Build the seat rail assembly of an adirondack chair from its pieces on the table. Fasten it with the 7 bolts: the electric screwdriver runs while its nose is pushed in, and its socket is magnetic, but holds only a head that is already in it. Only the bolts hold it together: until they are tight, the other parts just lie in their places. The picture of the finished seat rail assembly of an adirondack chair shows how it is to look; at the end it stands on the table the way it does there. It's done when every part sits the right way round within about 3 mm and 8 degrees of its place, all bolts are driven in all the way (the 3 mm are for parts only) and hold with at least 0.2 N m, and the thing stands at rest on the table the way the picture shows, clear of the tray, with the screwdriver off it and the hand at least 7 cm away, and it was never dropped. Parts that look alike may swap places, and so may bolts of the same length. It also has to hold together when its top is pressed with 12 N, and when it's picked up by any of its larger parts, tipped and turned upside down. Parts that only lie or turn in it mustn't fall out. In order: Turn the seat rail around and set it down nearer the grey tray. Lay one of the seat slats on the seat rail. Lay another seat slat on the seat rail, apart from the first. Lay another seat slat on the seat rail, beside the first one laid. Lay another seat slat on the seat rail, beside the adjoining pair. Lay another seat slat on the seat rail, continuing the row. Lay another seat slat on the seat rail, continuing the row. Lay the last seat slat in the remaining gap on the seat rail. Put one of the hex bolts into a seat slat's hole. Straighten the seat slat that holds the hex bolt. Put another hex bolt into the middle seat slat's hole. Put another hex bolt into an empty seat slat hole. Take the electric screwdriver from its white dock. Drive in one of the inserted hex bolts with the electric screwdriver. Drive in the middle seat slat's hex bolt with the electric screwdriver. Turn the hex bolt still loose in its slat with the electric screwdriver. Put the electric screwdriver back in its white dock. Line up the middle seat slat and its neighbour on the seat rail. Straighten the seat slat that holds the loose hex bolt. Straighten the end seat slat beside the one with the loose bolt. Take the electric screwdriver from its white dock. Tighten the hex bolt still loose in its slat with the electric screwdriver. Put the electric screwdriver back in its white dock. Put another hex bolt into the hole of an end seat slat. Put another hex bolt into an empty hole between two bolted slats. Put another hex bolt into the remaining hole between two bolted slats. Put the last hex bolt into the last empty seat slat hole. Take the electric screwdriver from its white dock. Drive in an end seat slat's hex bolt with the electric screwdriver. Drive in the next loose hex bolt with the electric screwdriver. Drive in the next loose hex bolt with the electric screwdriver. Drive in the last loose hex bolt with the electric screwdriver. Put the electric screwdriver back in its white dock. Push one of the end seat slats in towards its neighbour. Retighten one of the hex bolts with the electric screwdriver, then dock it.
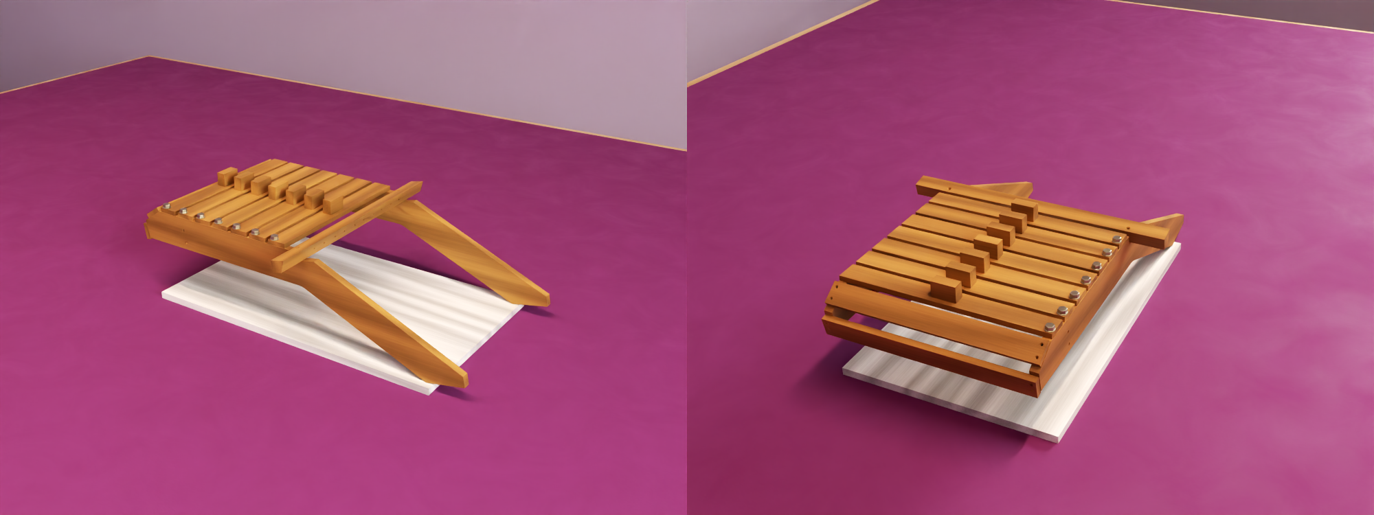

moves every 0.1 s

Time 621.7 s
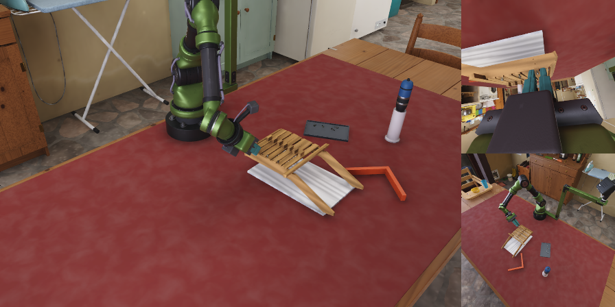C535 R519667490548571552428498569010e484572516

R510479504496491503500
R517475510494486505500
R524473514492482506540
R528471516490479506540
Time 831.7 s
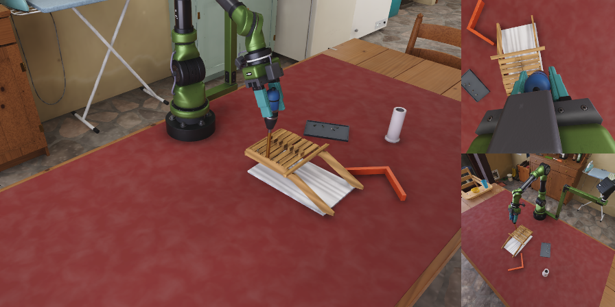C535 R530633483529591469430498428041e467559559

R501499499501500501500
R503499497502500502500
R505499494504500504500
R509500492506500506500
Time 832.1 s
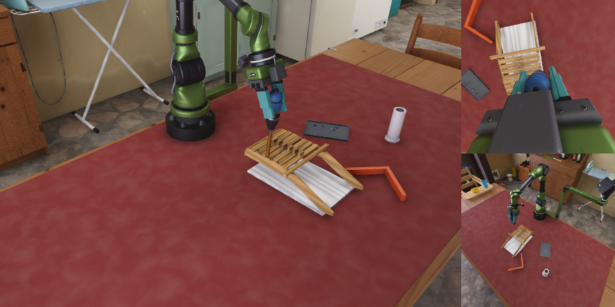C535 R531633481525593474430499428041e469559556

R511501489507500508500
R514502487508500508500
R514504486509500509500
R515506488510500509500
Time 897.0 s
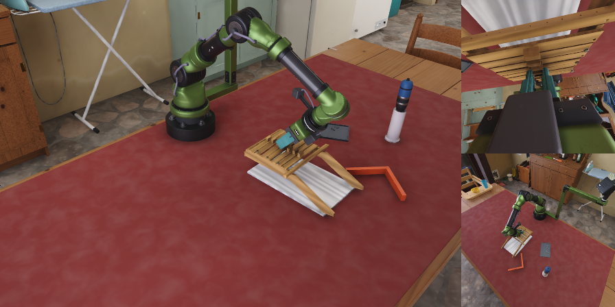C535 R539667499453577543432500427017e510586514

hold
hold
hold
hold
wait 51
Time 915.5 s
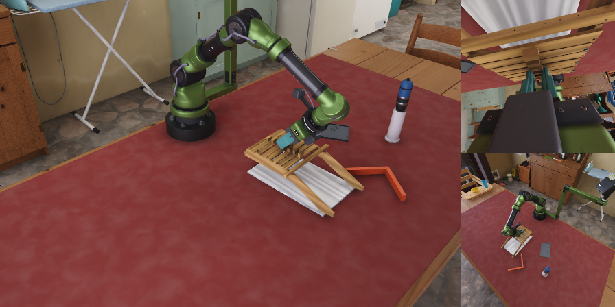C535 R539667499455577545430500429017e510586514

hold
hold
hold
hold
R500498499
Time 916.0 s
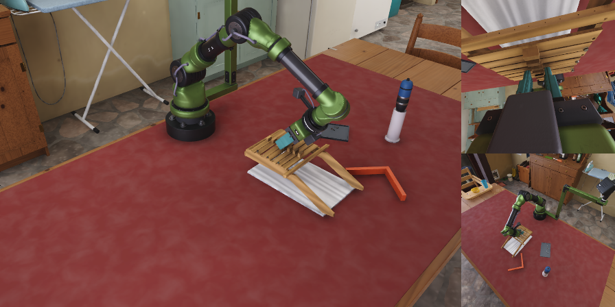C535 R539666499455577545430500429026e510586514

R500495499
R502491497
R503489496500499500505
R504488494500497500500
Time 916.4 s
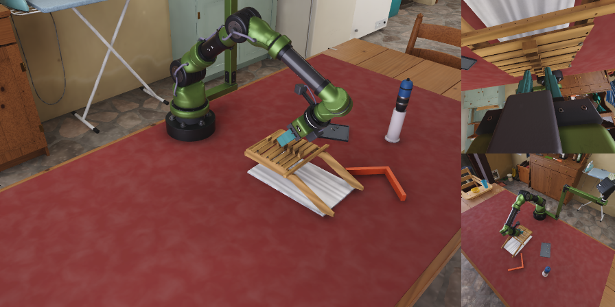C535 R540663498455577544430500429026e510586514

R505489494500497500500
R505493494500498500500
R503496495500498500497
hold
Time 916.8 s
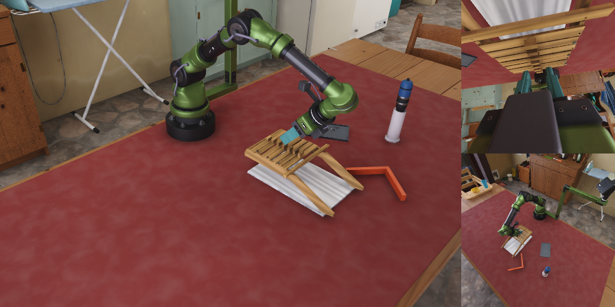C535 R542660495453577543433500426031e511587514

hold
hold
hold
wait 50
R499501502
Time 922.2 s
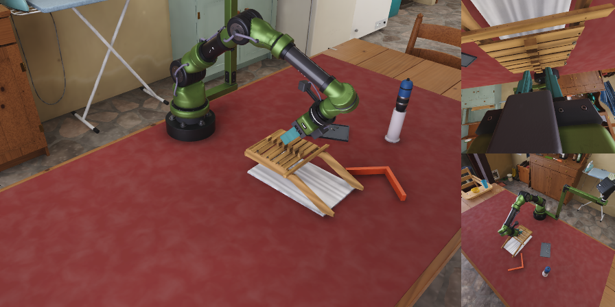C535 R542660495453577542433500426028e511587514

R496503506
R492504510
R488505512
R487506511
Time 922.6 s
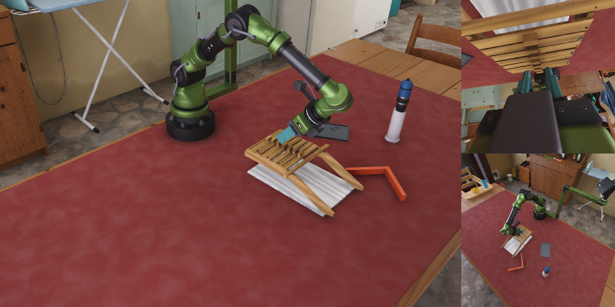C535 R540661498453577542433500426028e509584515

R489506510
R493508507
R497510504500499500500
R499509502
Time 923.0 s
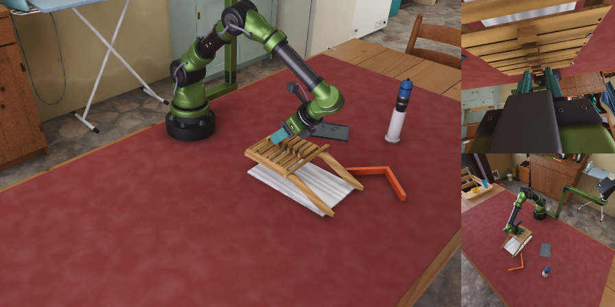C535 R535665502453577542433500425028e508582516

R500507501
R500504500
hold
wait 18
R501500501
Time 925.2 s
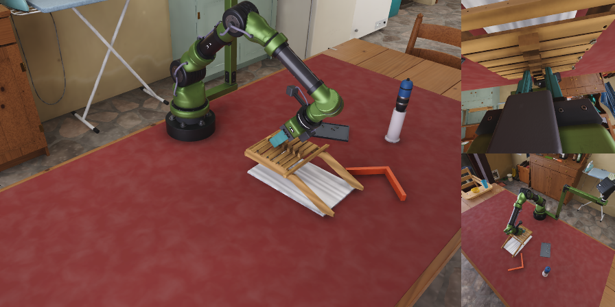C535 R535667502452577542434500425028e508583516

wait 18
R500500500500500500486
hold
hold
hold
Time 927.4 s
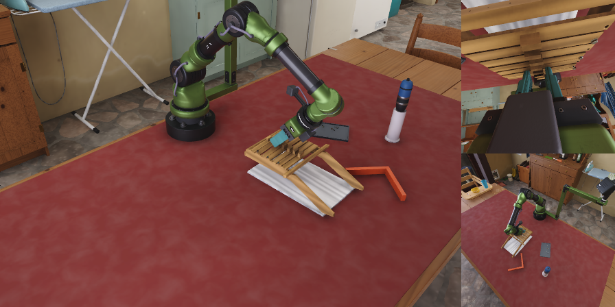C535 R536667502452577542434500425028e508583516

hold
hold
hold
R500500500500500500496
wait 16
R500500500500502500500
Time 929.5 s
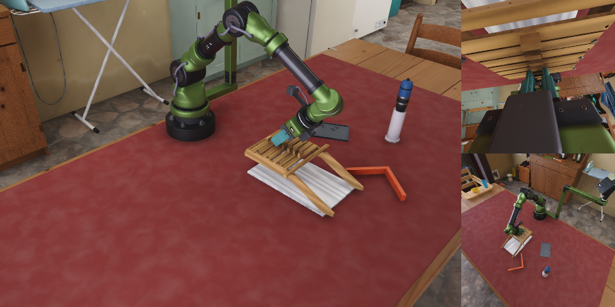C535 R536667502453577542433500425017e508583516

R500500500500504500500
R500499500500504500500
hold
R501500500
hold
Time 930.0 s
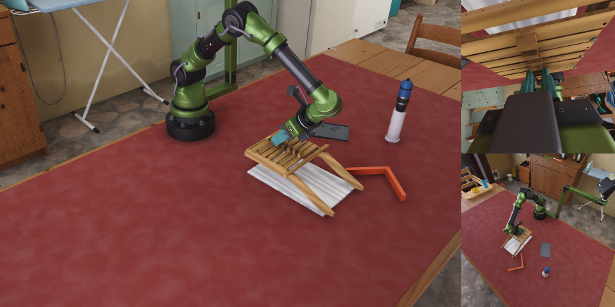C535 R536667502454577544430500428017e508583516

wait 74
R500500500500500500514
R500500500500500500509
hold
hold
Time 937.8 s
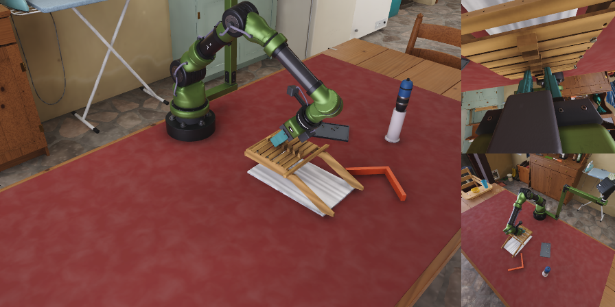C535 R536667502454577544430500428031e508583516

hold
hold
R500499500
R500497500
R500494500
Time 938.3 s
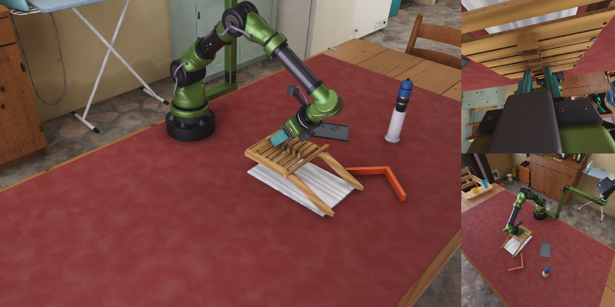C535 R536666502454577544430500428026e508583516

R502491498
R503490496500499500505
R504490495500497501500
R504491495500497501500
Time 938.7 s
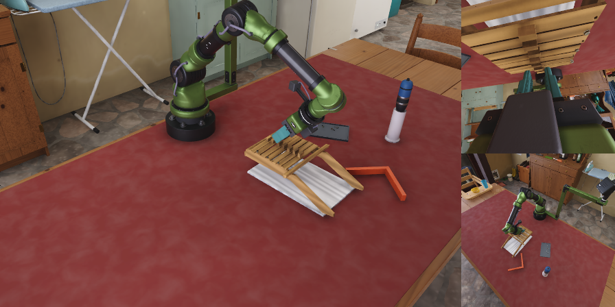C535 R537663501454577544431500428026e508582516

R504493494500497500500
R503495495500498500497
hold
hold
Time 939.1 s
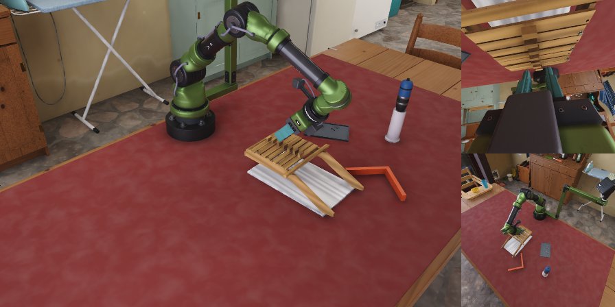C535 R538660499452577542434499425028e509583516

hold
hold
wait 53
R498501501
R496502504
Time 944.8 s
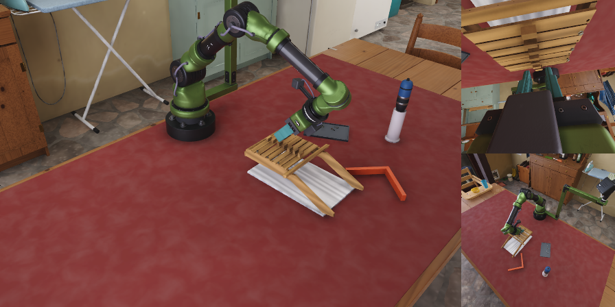C535 R538660499452577542434499425028e509583516

R493503508
R489504512
R487505513
R489506512
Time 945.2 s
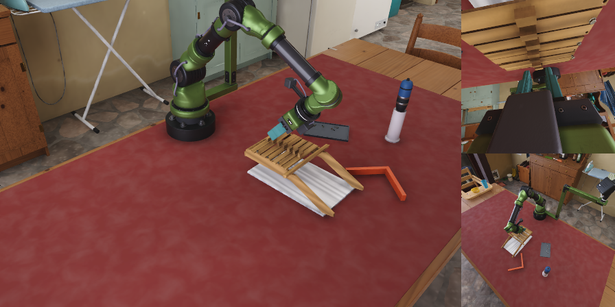C535 R533662504452577542434499425028e506580518

R492507508
R496509504
R498509501
R499508500
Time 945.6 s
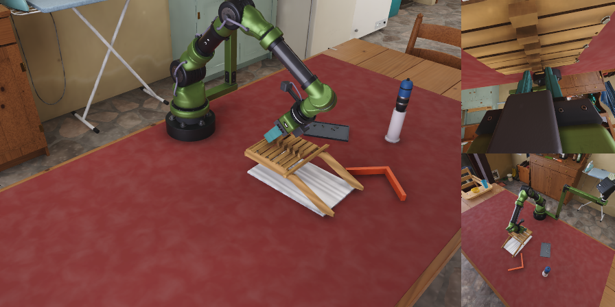C535 R532666506452577542434499425028e505579519

R500505499
hold
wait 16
R500500501
R501500502
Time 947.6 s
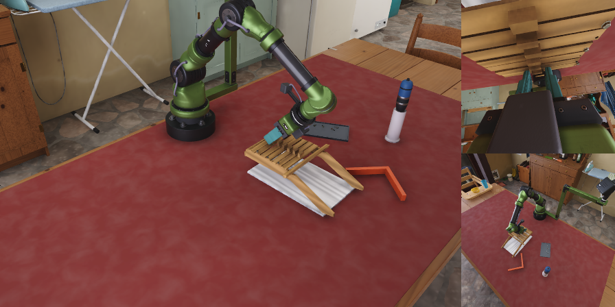C535 R532667506452577542434499425028e506580518

hold
hold
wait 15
R500500500500501500486
hold
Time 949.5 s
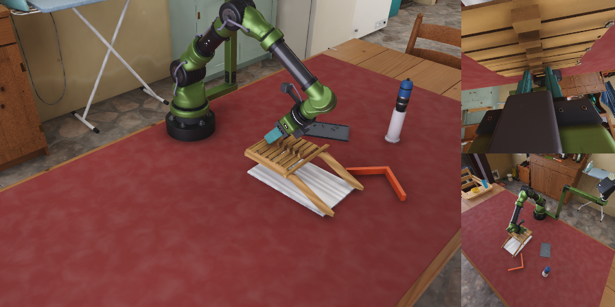C535 R532667506452577542433499425028e506580519

hold
hold
hold
hold
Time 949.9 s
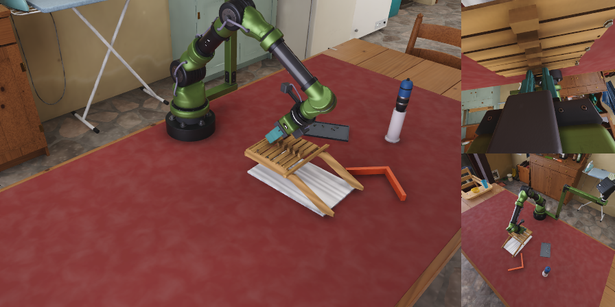C535 R532667506452577542433499426017e506580518

hold
R500500500500500500496
hold
hold
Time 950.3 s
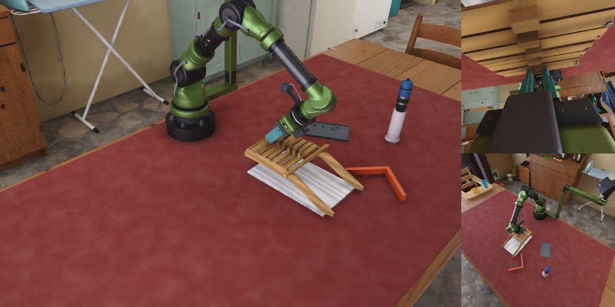C535 R532667506452577542433499426017e506580518

hold
hold
hold
hold
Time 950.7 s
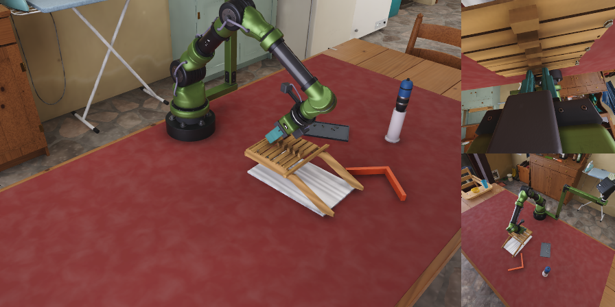C535 R532667506452577542433499426017e506580518

hold
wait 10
R501500499500501500500
R501500499500502500500
R501500499500502499500
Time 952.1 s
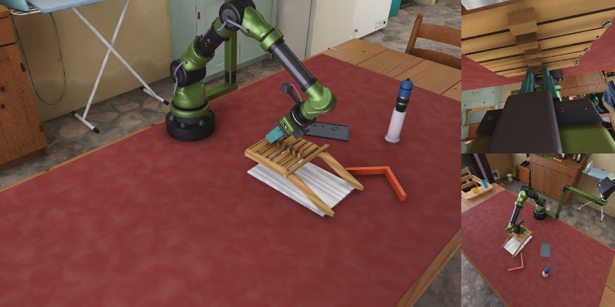C535 R532667506453577543432499427017e506580518

R501500499500502500500
hold
hold
hold
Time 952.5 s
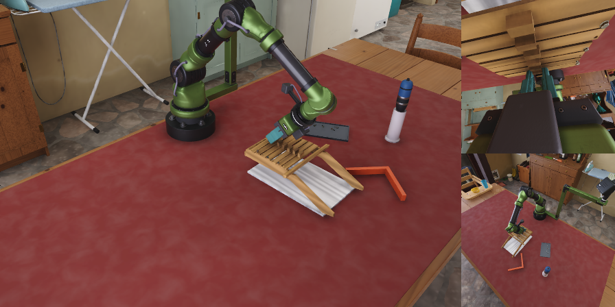C535 R532667506454577544431499428017e506580518

hold
hold
hold
hold
hold
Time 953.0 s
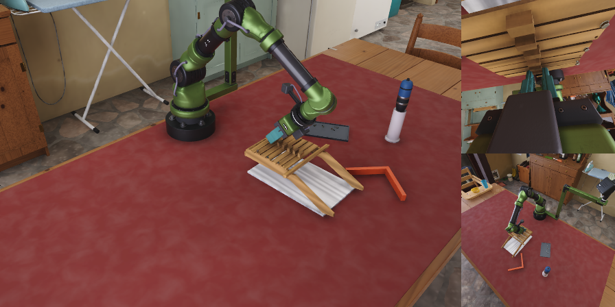C535 R532667506454577544431499428017e506580518

hold
hold
hold
hold
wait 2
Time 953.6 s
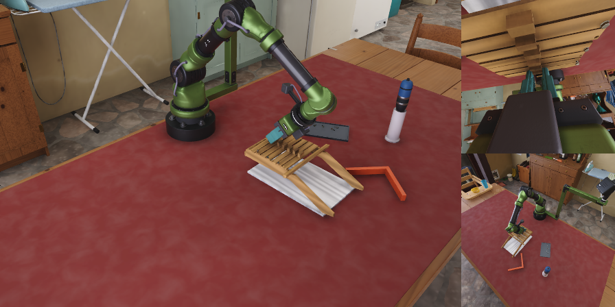C535 R532667506454577544431499428017e506580518

hold
hold
hold
hold
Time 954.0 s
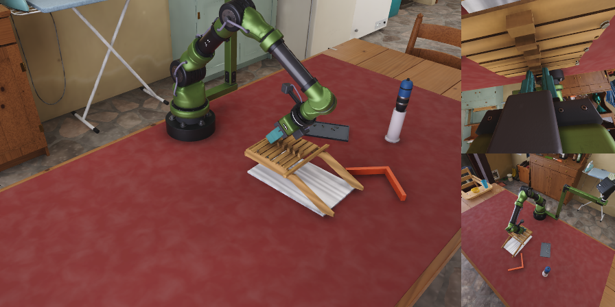C535 R532667506454577544431499428017e506580518

hold
hold
hold
hold
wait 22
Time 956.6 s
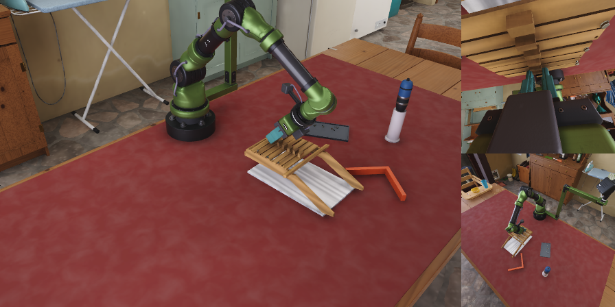C535 R532667506454577544431499428017e506580518

hold
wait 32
R500500500500500500515
R500500500500500500509
hold
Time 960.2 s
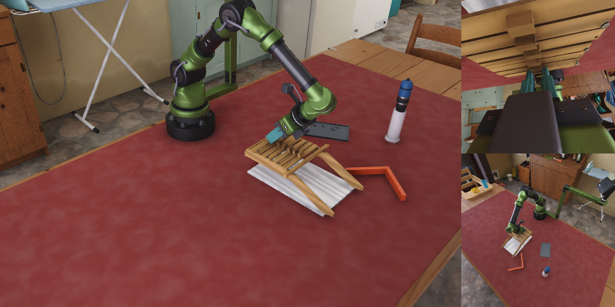C535 R532667506454577544431499428023e506580518

hold
hold
R501498501
R501496501
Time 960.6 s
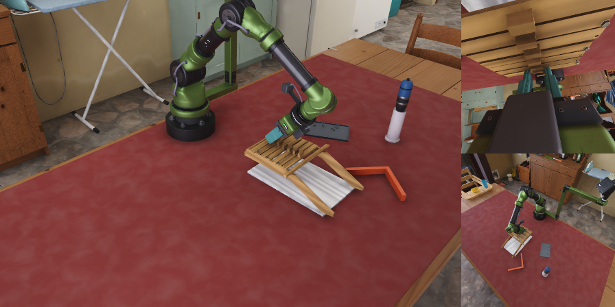C535 R533666506454577544431499428026e506580518

R502492499
R502490496500499499508
R504489494
R505489492500498500500
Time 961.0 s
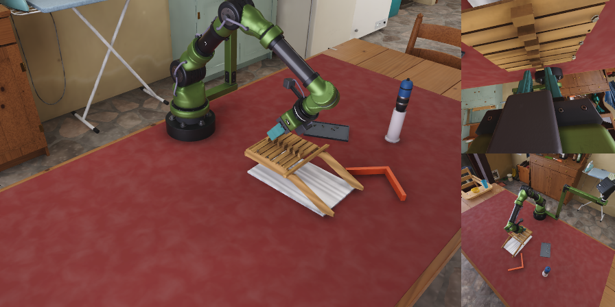C535 R534663504454577543431500427026e505579519

R505492493
R505495495
R503497497
hold
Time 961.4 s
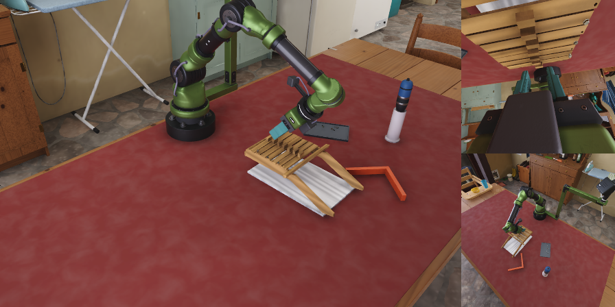C535 R535660502453577543432500426034e506580518

hold
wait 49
R499500501
R497501504
R494503507
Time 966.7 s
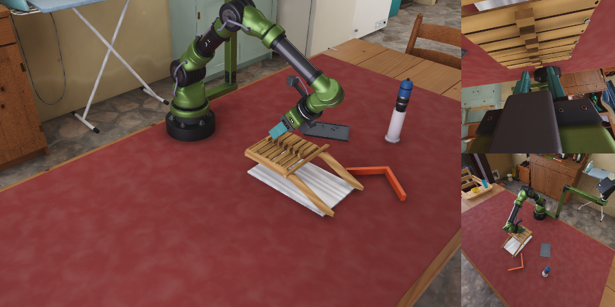C535 R535660503453577543432500426034e506580518

R490505511
R487506513
R487506513
R490507511
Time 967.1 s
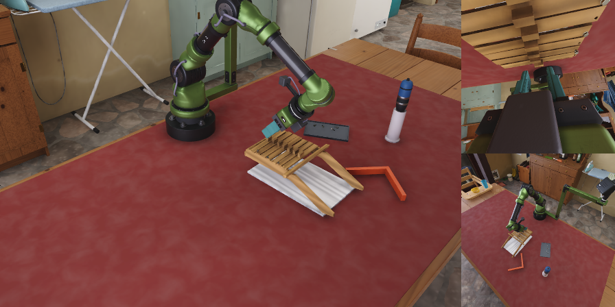C535 R530662508453577543432500426034e503577521

R495508506
R498508501
R499506500
R500504500
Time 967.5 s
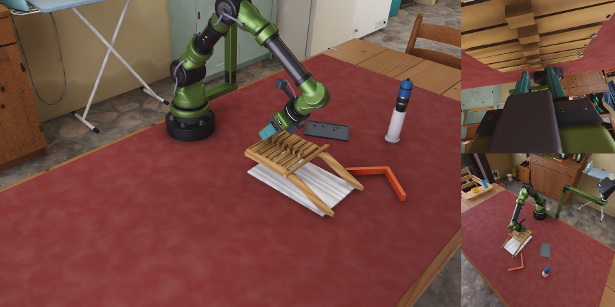C535 R529666509453577543432500426034e503577521

R500502500
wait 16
R500500500500500500480
hold
hold
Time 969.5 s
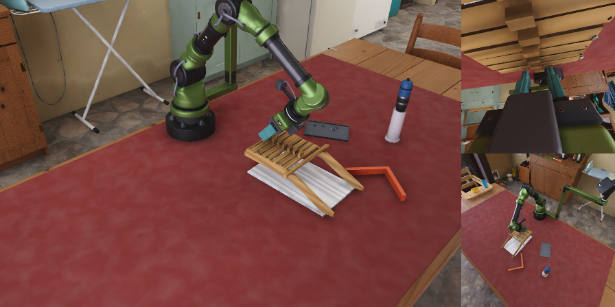C535 R529666509453577543432500426034e503577521

hold
hold
hold
hold
R500500500500500500496
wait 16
R501501499500501500500
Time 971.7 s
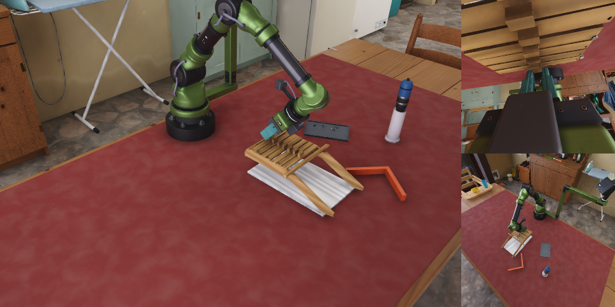C535 R529666509453577543432500426017e503577521

R501501499500503500500
hold
hold
hold
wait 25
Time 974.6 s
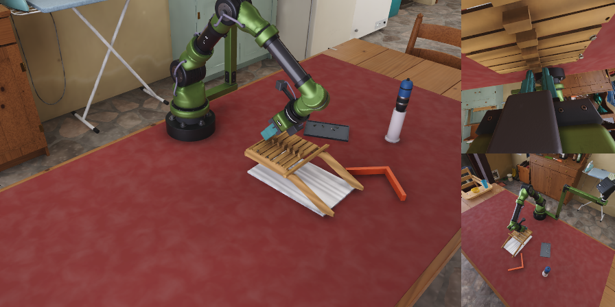C535 R529666509454577544430500428017e503577520

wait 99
R500501500500500500514
R500501500500500500509
hold
hold
hold
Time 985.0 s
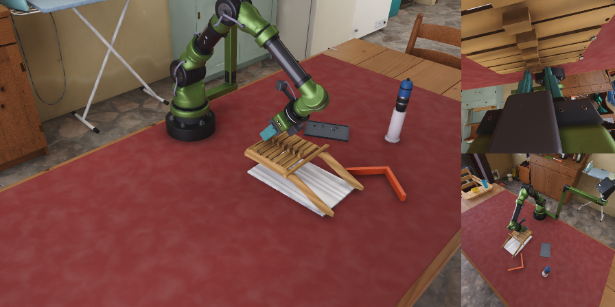C535 R529666509454577544430500428026e503577520

hold
R500499500
R500496500
R502492501
R507488502499499498500
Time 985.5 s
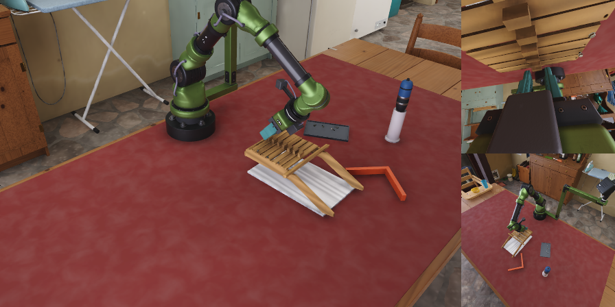C535 R529665509454577544430500428026e503576521

R515484505497497496500
R524481508494495494500
R533480511493493492538
R540478513492492490500
